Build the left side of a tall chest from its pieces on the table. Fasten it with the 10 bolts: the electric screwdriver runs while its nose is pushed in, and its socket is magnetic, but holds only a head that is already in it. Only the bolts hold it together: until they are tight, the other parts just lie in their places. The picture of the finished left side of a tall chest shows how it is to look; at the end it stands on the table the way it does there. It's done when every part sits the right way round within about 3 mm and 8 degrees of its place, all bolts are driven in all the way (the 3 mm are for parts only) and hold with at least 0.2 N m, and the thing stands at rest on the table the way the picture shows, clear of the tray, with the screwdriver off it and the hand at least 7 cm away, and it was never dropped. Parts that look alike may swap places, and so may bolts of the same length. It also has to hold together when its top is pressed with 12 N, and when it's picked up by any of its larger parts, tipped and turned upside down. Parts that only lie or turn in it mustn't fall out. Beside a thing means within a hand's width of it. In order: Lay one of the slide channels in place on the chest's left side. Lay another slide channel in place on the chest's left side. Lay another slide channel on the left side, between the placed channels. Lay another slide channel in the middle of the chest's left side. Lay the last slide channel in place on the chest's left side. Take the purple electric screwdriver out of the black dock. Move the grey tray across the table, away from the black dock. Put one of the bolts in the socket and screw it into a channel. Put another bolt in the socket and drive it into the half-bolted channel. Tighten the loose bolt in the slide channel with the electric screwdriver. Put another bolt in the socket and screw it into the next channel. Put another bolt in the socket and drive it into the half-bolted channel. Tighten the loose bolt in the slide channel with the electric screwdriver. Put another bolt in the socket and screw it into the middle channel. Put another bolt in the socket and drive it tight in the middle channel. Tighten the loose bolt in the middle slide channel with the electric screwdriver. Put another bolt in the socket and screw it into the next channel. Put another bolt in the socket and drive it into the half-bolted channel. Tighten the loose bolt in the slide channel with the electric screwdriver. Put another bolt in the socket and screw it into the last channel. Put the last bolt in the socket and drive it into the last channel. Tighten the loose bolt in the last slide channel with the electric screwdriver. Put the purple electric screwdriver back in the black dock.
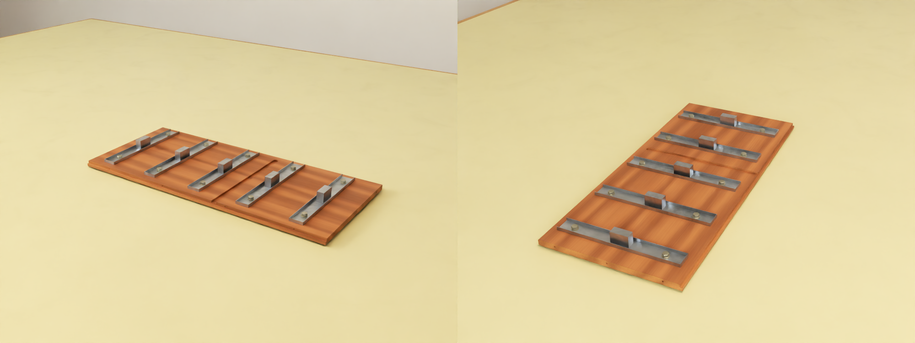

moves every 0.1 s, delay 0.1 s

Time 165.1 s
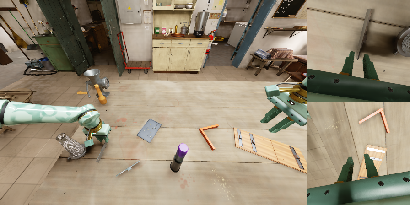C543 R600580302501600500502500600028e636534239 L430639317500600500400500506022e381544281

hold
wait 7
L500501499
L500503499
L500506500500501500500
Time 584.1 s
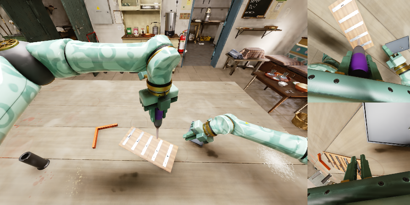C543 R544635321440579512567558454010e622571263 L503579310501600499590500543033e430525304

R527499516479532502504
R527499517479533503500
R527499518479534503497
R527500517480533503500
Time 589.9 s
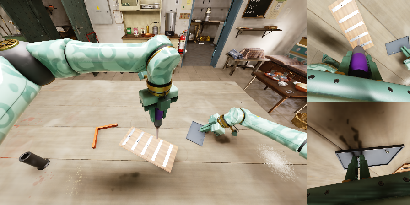C543 R573644338449584518465499406006e621572264 L503579310501600499590500543033e430525304

R499499499500499500506
hold
hold
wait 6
R500498500
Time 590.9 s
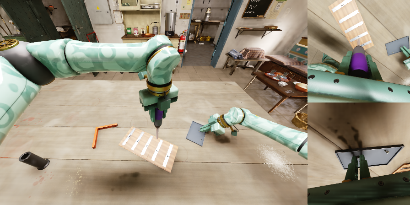C543 R573644338449584518466499406006e621572264 L503579310501600499590500543033e430525304

R501495500
R503495503
R504498507
R504501507
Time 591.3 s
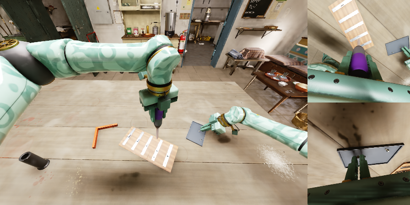C543 R574643339449584518466499406006e621571265 L503579310501600499590500543033e430525304

R502504504500501499514
R501504501500501499505
R500502499500500500500
hold
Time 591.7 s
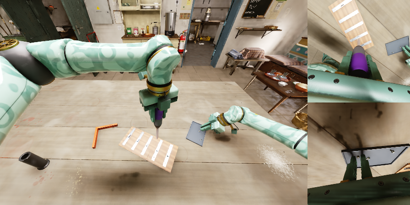C543 R575644341449584518466499406011e619572266 L503579310501600499590500543033e430525304

hold
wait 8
R500499499
R500496499500500499500
R499493500499500496500
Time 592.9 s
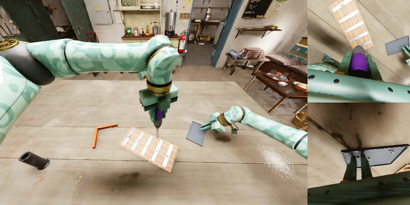C544 R575644340449584518466499406011e619572266 L503579310501600499590500543033e430525304

R497491501496500489500
R495493501493500481503
R494496502491500475500
R495498502490500473496
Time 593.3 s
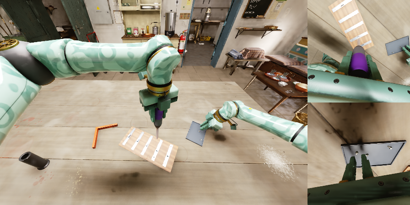C543 R573641341467594512466500406014e618568270 L503579310501600499590500543033e430525304

R497498502492500478500
R499498501496500486500
R499498500498500493500
R499499499
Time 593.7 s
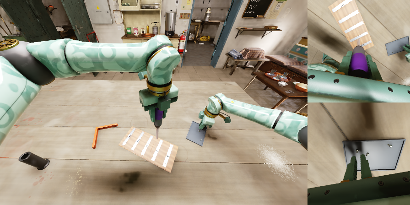C544 R572641342493600503466500406010e610564281 L503579310501600499590500543033e430525304

hold
hold
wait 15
R500500500500504500500
R501502500500509500500
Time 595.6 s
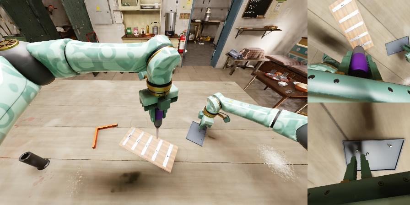C543 R572641342494600502466500406010e609563282 L503579310501600499590500543033e430525304

R502503500500514500500
R502503500500516500500
R503503500500516500500
R502504500500516500500
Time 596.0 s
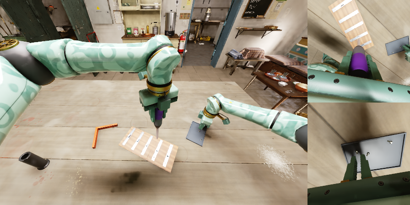C544 R573642342494600503449500414010e609565281 L503579310501600499590500543033e430525304

R502504500500512500500
R501504500500508500500
R500503500
R500504499
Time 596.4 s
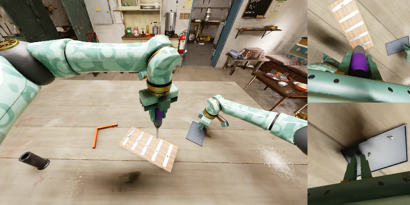C544 R574644342495600504434500425010e609567281 L503579310501600499590500543033e430525304

R500503499
R500503500
R500499500
hold
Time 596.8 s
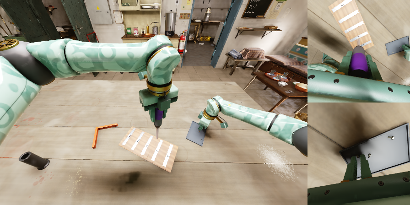C543 R574645342495600504434500425010e609567281 L503579310501600499590500543033e430525304

hold
hold
hold
hold
hold
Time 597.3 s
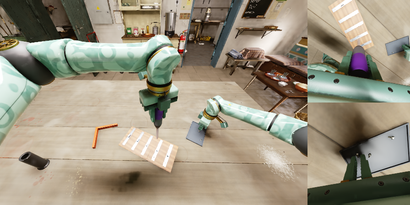C544 R574645342495600504434500425010e609567281 L503579310501600499590500543033e430525304

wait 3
R500500499500500500497
R500500499500500500509
R500499499500500500497
hold
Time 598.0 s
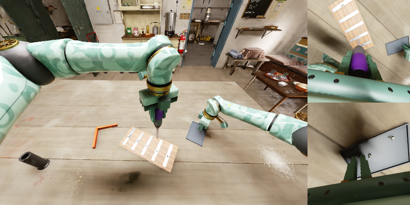C543 R574645342495600504434500425009e609567281 L503579310501600499590500543033e430525304

hold
hold
hold
hold
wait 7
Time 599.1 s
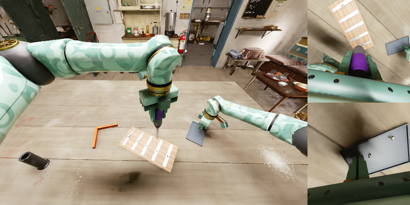C543 R574645342495600504434500425002e609567281 L503579310501600499590500543033e430525304

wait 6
R500499500501500500497
R500495500
R499489499500499500500
R496483498500495501505
R492481496500487503500
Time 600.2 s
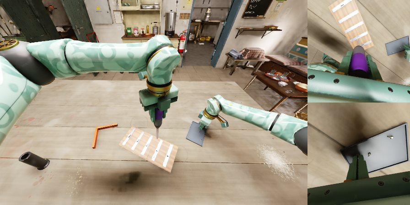C544 R573643342495600505434500425002e610566280 L503579310501600499590500543033e430525304

R486485493500476507500
R480490490501466510500
R477494489503461511500
R476495489505459512500
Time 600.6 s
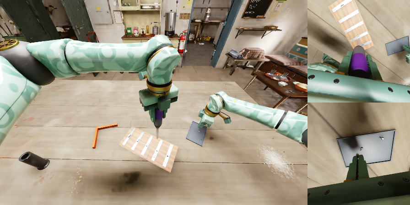C543 R568637340485599502463496407002e612563279 L503579310501600499590500543033e430525304

R475496488506459513500
R475496488508459514500
R476495488510459515500
R476495488512460515500
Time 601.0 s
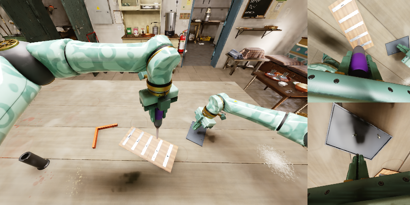C543 R558635335467594496523503403002e612564278 L503579310501600499590500543033e430525304

R477495488514461515500
R477495489516462516500
R477495489518463517500
R477495489519464517500
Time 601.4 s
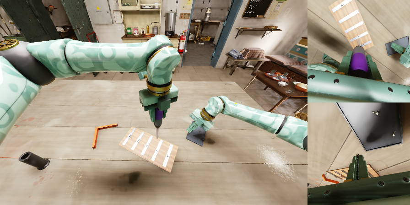C543 R548634330451587490568531434002e613567277 L503579310501600499590500543033e430525304

R477495488521465517500
R476494489523467518500
R476494489524468519500
R477494488525469519500
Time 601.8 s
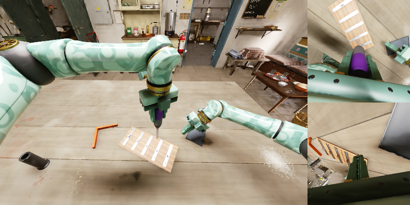C544 R538632326436576485577562488002e612571275 L503579310501600499590500543033e430525304

R477494489527470519500
R477494489528472520500
R476493489529474520500
R476493488531476520500
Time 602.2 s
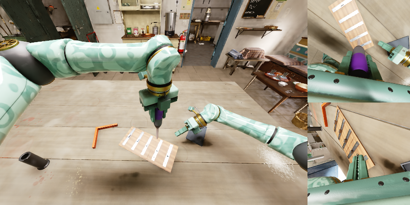C543 R528629322424562481550574545002e610577274 L503579310501600499590500543033e430525304

R477493488532477521500
R477493487532478521500
R477493488533480521500
R478493489534483521500
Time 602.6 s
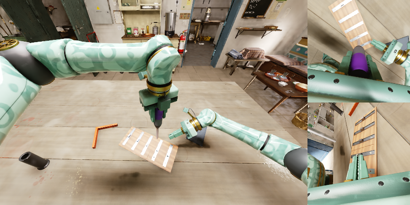C543 R518626317414547478507552585002e607584271 L503579310501600499590500543033e430525304

R479493490530486519500
R480493490525489516500
R481494492516494510500
R483494494507498505500
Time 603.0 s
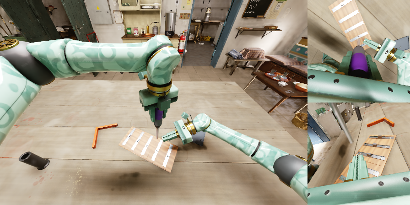C543 R509624312408532476478508597002e603591269 L503579310501600499590500543033e430525304

R488495495
R492496496
hold
hold
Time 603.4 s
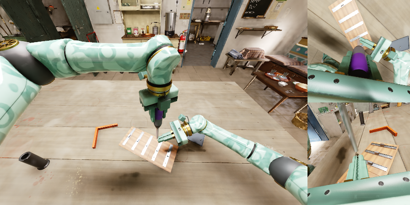C543 R503622310407529477476501597002e601592269 L503579310501600499590500543033e430525304

R500499500
hold
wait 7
R500499499501499500500
R499498499
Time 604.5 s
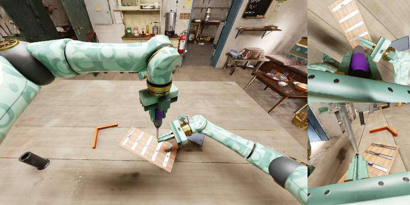C543 R503621310407529477476502597002e601592269 L503579310501600499590500543033e430525304

R498497499
R499496499
R500495500
R500494500
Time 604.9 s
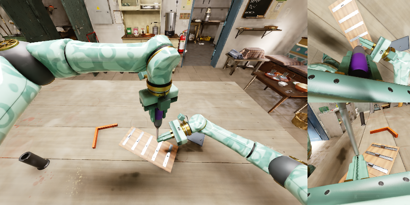C543 R503620310408530476475501597002e601592270 L503579310501600499590500543033e430525304

R499493500
R499492499
R500492499499500503500
R499494499498500510500
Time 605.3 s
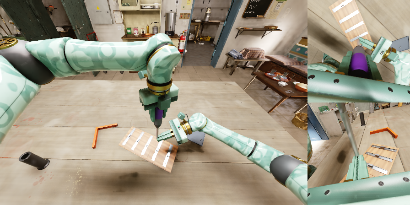C543 R503618310408530476475501597002e601591270 L503579310500600499590500543033e430524304

R498496499496500516500
R497496499495500519500
R498496499496500518500
R500497499497500512500
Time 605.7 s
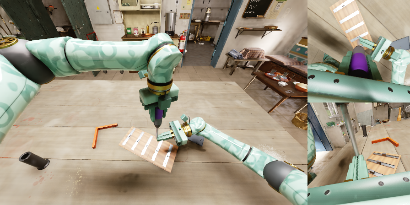C544 R502618310404509475475501597002e598596267 L503579310499600499590501543034e431524304

hold
hold
R500497499
hold
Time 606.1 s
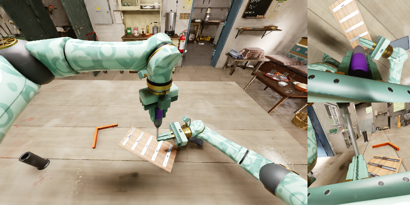C543 R502617310403502475475501597002e595599266 L503578310500600499590500543034e430524304

R500498499
R500500499
R500503499500500501500
R499504500
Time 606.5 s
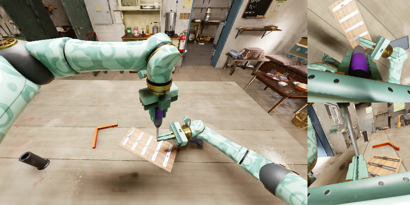C543 R502618310403502475475501597002e595599266 L503579310501600499590500543034e430524304

R499504500
hold
R500502499
hold
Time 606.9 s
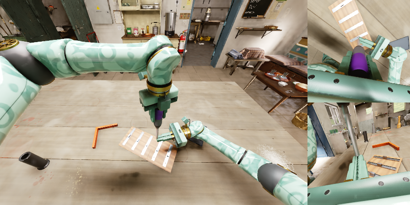C543 R502619310403501475475501597001e594599266 L503580310500600499590500543034e430525304

hold
hold
hold
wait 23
R500501499500500499514
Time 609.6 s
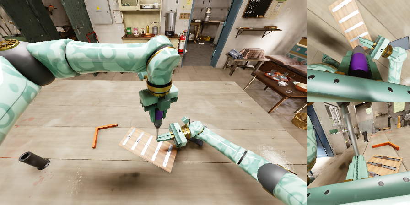C543 R502619310403501475475501597002e594599266 L503580310500600499590500543034e430525304

R500501499500500499508
hold
hold
R502499500 L500498499
